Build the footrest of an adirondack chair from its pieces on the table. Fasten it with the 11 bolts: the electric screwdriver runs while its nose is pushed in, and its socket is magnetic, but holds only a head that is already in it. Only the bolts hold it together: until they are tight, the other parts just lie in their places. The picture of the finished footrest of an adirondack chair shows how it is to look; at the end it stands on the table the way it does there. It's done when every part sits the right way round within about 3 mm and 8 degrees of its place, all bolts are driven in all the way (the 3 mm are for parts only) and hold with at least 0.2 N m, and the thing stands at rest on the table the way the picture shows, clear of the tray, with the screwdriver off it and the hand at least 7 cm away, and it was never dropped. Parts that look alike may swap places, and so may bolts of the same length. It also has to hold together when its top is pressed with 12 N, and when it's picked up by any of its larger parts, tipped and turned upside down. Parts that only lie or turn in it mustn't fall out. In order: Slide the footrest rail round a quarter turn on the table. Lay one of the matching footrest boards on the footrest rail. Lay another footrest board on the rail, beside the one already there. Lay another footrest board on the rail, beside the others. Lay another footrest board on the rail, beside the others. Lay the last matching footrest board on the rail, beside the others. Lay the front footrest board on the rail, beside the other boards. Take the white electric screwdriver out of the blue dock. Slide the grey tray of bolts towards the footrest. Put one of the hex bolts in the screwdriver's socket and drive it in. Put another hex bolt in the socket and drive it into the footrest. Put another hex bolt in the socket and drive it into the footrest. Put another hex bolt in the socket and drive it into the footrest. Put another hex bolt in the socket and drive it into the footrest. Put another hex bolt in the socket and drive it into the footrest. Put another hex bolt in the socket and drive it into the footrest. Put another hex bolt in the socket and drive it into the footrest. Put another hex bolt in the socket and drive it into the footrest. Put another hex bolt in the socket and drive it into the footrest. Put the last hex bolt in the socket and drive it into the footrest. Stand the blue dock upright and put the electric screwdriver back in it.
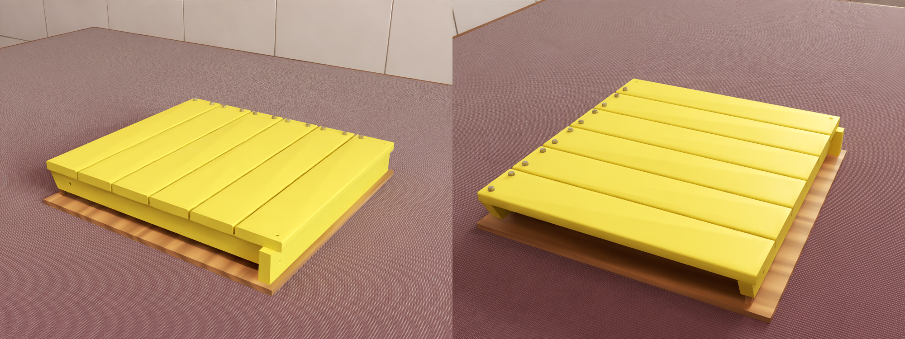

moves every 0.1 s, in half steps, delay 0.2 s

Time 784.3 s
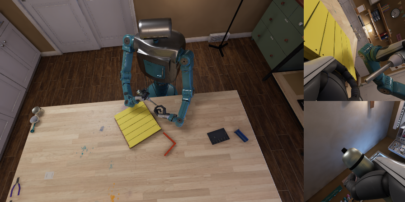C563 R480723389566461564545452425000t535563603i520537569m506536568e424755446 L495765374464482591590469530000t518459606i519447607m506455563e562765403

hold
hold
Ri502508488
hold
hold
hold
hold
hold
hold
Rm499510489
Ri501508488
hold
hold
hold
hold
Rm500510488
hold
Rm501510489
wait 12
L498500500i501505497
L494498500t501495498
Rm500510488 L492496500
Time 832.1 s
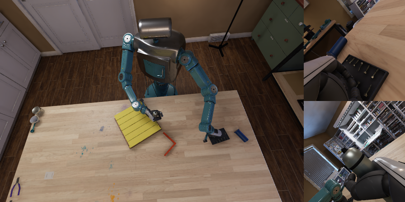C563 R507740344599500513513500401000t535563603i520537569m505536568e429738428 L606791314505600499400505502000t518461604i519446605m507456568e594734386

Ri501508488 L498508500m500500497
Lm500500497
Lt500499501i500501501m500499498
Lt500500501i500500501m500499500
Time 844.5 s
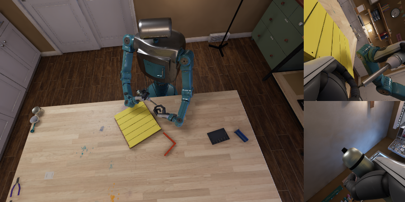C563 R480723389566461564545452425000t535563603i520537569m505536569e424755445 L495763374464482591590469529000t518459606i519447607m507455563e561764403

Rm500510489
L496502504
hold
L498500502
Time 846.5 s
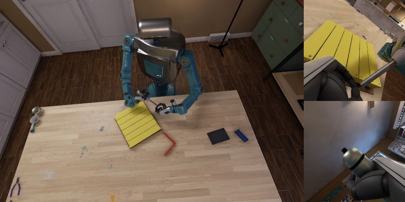C563 R480723389566461564545452425000t535563603i520537569m506536568e424755445 L495763372441539570561465571000t518459606i519447607m507455563e581761409

L502498504478470506500
L502498504478468506500
L500500504476468508500
L500500504476468508500
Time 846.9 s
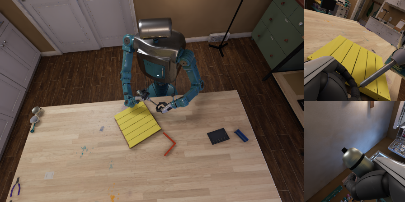C563 R480723389566461564545452425000t535563603i520537569m506536568e424755445 L494763372425546548544481588000t518459606i519447607m507455563e584764423

L500500504476470506500e475516588
L500500504476470506500
L500500504476468508500
L500500504476468508500e479498582
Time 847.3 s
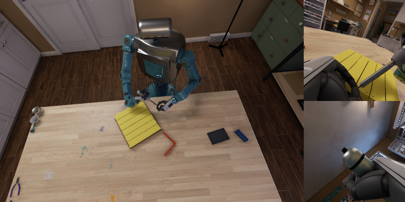C563 R480723389566461564545452425000t535563603i520537569m506536568e425755445 L494763372415548521524499597000t518459606i519447607m507455563e580767441

L500498502478470506500e493492566
L500498502486482504500
Rm499510489 L500500502494492502500
hold
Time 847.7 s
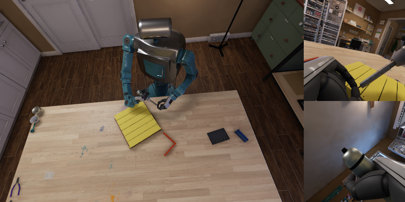C563 R480723389566461564545452425000t535563603i520537569m506536568e425755445 L494762371411546496504515599000t518459606i519447607m507455563e577766454

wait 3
Rm500510488
hold
Lt500496498
Rm501510489 Lt500497498i501504498e512498490
L500500500
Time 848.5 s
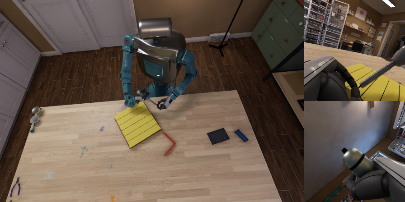C563 R480723389566461564546452425000t535563603i520537569m505536568e425755445 L494763371411546496503515599000t518459606i519447607m507455563e576766455

L502502500i501503498
L504506500
L508508498t500497498m500500501
L508508498i500503498
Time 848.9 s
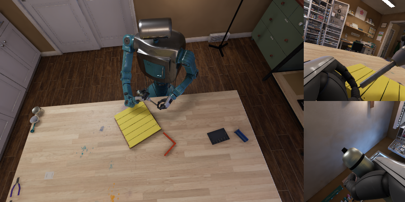C563 R480723389566461564545452425000t535563603i520537569m506536568e425755445 L494763371411545496503515599000t518460606i520447607m507455563e579766454

hold
Lm500500501
hold
hold
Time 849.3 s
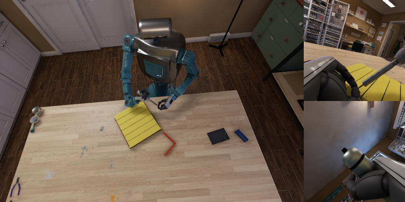C563 R480723389565461565545452425000t535563603i520537569m506536568e425755445 L495764371411546496503515599000t518460606i519447607m507455564e580765454

hold
Lm500500501
hold
Rm500510488 Li500502499
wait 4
Rm499510489
hold
Lt501497499
hold
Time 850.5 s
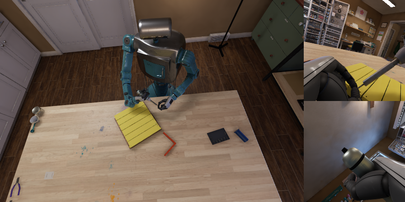C563 R480723389566461564545452425000t535563603i520537569m505536568e425755445 L495764371411546496503515599000t517460606i519447607m507455565e580765454

hold
Rm500510489
hold
hold
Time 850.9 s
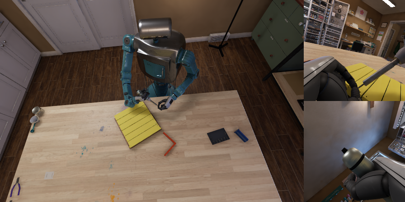C563 R480723389566461564545452425000t535563603i520537569m505536568e424755445 L495764371411546496503515599000t518459606i519447607m507455565e580765454

Rm501510489
hold
hold
Lt501497498
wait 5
Rm500510488
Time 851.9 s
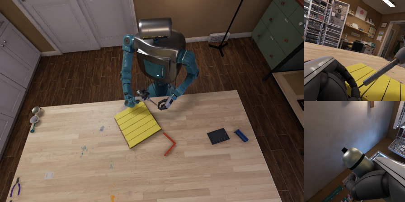C563 R480723389566461564545452425000t535563603i520537569m506536568e425755445 L495764371411546496503515599000t518459606i519447607m507455565e580765454

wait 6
Rm499510489
hold
hold
hold
hold
hold
Rm500510488
hold
hold
Rm501510489
hold
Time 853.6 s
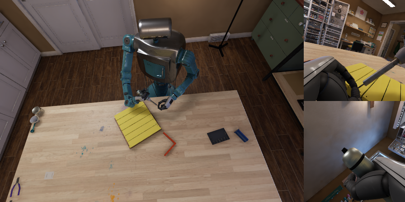C563 R480723389566461564545452425000t535563603i520537569m505536568e424755445 L495764371411546496503515599000t518459606i519447607m507455565e580765454

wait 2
Lt501498499i500501500
Lt500499500
Lt500501500i500499500
Lt500502500i500498500
Lt500503500i500497500
Lt500506500i499494500m500500502
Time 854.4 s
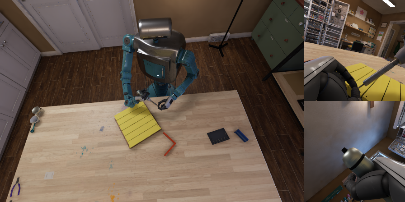C563 R480723389566461564545452425000t535563603i520537569m506536568e425755445 L495764371411545496503515599000t518460606i519447608m507455565e580765454

Lm500501505
Rm500510488 Lm499501507
Lm500500502
Lm500500502
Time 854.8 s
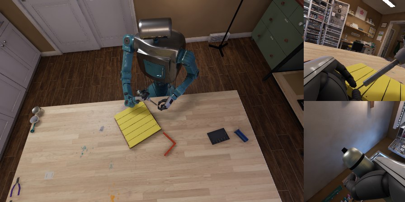C563 R480723389566461564545452425000t535563603i520537569m506536568e425755445 L495764371411546496503515599002t518465606i518441608m507456569e580765454

L500502500m500500502
R496494502
R494490504 L502506500m500500502
R488484504m499510489 L506508498m500500502
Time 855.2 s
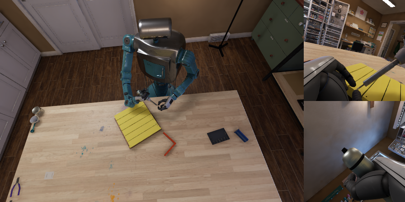C563 R480723389566461564546452425000t535563603i520537569m506536568e424755445 L495764371411546496503515599003t518466606i518440608m506457572e580765454

R486480502500502502500 L510512498
R488476494502504504500 L510512496
R496478486504508508500 L510512496
R506486472506512514500m500510489 L510510492500502498500
